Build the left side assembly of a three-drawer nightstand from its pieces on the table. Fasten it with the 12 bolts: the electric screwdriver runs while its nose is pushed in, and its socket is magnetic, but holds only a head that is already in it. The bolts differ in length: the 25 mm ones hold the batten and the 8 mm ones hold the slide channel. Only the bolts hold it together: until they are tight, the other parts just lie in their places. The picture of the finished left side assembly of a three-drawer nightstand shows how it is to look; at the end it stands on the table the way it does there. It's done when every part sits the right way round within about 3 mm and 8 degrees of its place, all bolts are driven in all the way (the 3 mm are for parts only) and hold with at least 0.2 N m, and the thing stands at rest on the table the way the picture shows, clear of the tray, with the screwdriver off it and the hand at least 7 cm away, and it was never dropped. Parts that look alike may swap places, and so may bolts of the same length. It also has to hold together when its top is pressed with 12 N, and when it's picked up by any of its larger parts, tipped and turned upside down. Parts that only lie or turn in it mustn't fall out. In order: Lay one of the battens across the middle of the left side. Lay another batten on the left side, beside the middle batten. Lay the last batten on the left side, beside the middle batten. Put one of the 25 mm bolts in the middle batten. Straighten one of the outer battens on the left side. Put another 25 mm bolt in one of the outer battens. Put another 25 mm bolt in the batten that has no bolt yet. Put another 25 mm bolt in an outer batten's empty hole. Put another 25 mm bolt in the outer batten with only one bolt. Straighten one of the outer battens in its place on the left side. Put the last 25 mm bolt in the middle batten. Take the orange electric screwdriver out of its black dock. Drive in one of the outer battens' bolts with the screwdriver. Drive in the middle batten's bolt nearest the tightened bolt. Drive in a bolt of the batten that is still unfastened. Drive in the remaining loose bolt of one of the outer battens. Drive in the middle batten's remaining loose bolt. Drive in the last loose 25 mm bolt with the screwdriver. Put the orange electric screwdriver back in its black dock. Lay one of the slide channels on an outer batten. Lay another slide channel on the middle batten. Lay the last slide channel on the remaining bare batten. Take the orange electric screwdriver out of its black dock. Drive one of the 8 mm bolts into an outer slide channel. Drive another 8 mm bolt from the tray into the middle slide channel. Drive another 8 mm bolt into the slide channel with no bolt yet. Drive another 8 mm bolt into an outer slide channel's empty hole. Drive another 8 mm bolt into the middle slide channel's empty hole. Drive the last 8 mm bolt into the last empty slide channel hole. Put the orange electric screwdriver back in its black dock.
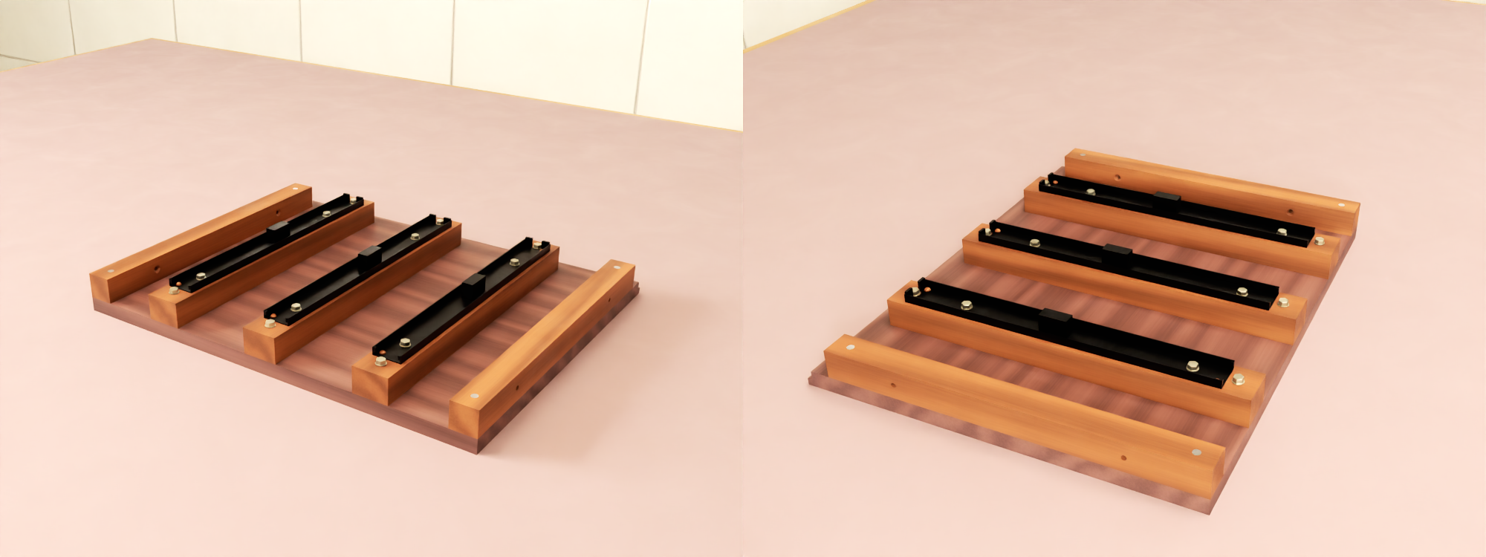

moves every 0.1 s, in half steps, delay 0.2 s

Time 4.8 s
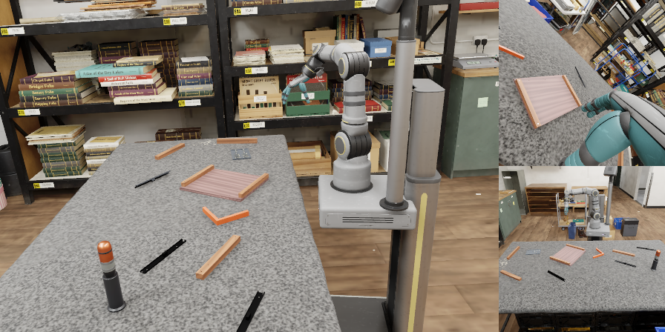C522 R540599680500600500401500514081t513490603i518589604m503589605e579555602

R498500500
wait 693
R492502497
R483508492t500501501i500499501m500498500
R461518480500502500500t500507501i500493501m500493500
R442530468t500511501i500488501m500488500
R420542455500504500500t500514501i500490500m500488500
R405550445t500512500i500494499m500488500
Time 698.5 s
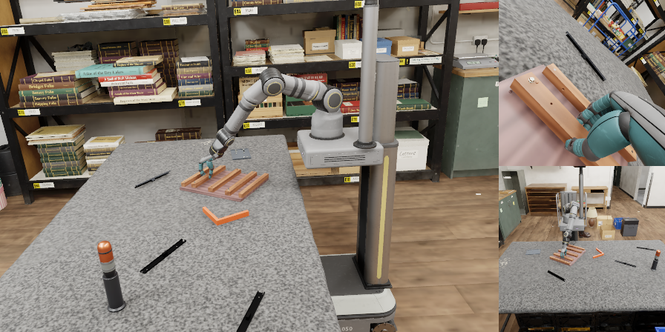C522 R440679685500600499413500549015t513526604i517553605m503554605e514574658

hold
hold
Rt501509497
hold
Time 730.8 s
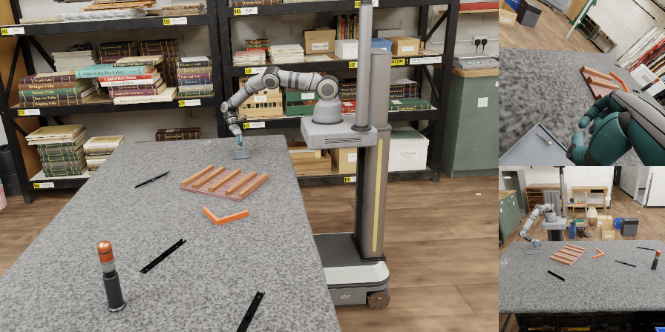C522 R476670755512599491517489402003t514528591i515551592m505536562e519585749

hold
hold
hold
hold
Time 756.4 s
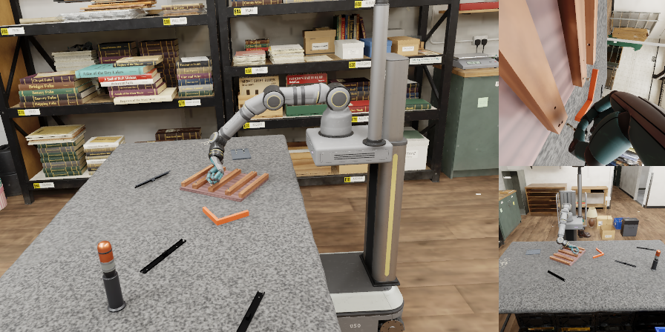C522 R445674652440564452563500422000t515534590i516544592m505537558e516595684

R500506502
hold
R500504502
hold
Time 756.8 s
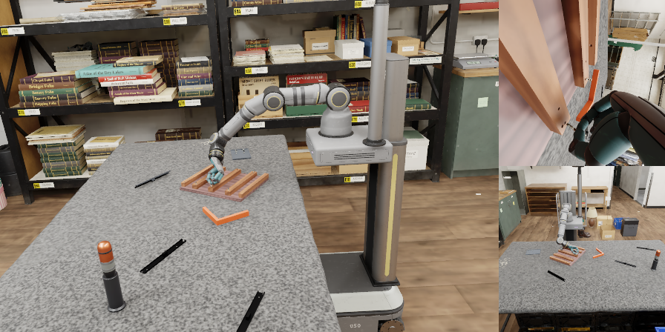C522 R445675652440564451563500423000t515534590i516544592m505537558e516596684

hold
hold
R500500500
hold
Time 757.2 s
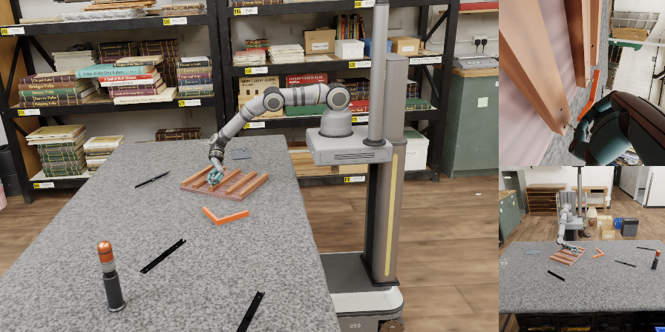C522 R445675652440564452563500422000t515534590i516544592m505537558e516597684

hold
hold
hold
hold
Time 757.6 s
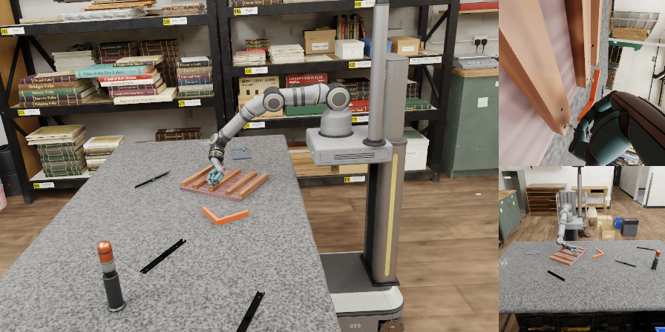C522 R445675652440564452563500422000t515534590i516544592m505537558e516597684

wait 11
R500500502
hold
hold
R502502502
hold
R504502504
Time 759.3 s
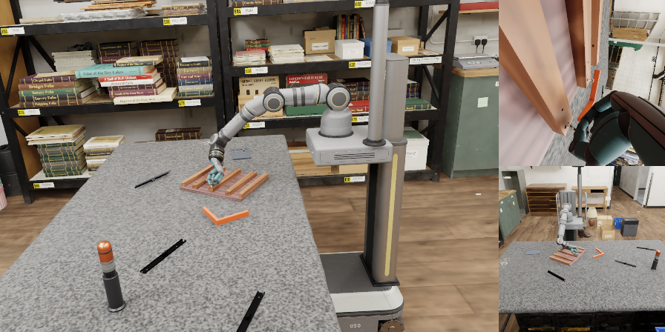C522 R445675652440564452563500422000t515534590i516544592m505537558e516597684

hold
hold
hold
hold
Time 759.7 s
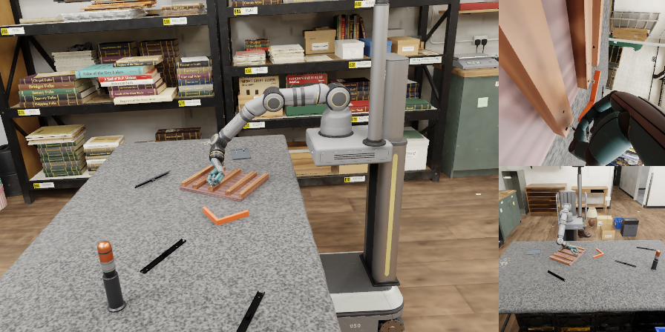C522 R445676653440564452563500422000t515534590i516544592m505537558e516597685

hold
hold
hold
hold
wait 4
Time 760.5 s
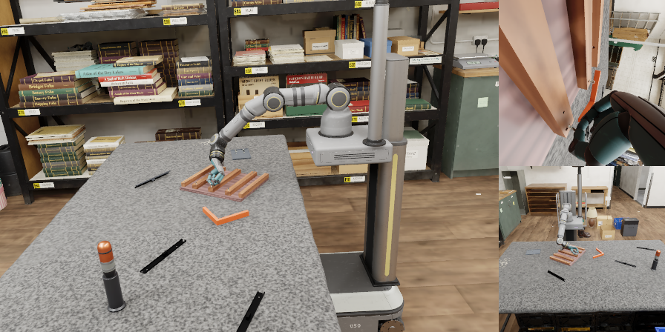C522 R445676653440564452563500422000t515534590i516544592m505537558e516597685

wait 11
R502500502
hold
R504502504
R504502504
R505502505
R503502506t499501500
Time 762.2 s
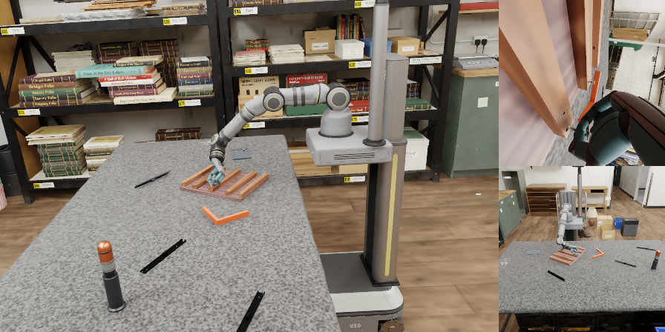C522 R446676653440564452563500422000t515534590i516544592m505537558e516597685

R503502506
Rt500502499
hold
hold
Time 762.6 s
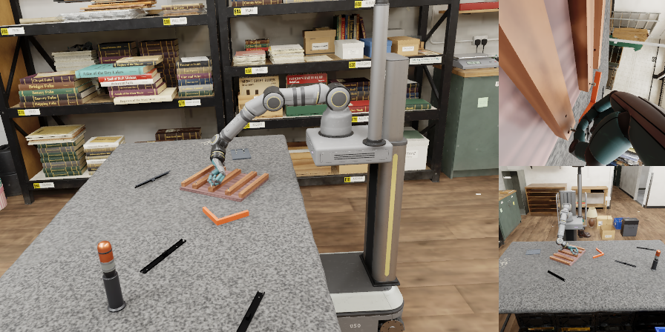C522 R446677654440564452563500422000t514534591i516544592m505537558e516597685

Rt501502499
hold
hold
hold
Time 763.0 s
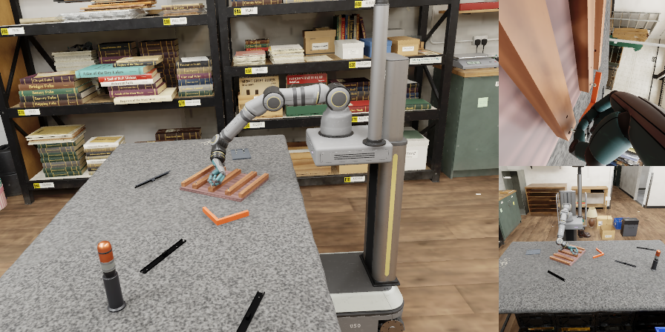C522 R446677654440564452563500422000t514534591i516544592m505537558e516597685

hold
Rt500501500i500499500
Rt500499500i500501500
hold
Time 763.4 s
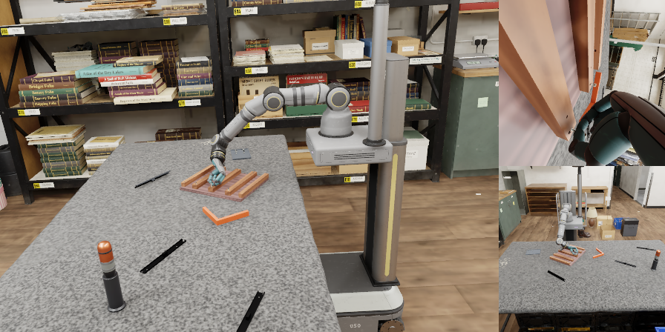C522 R446677654440564452563500422000t515534591i516544592m505537558e516597685

Rt500498500i500502500
Rt500495500i499506500m500500502
Rm500500503
Rm500500503
